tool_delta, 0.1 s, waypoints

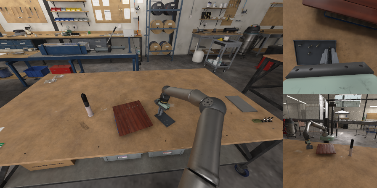R 157 673 627, -16 98 -14, -64 0 77, 10. Base. Camera 1455, 0 60 80, 100 0 0

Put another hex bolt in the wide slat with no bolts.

R499500505500500500500 B500500500
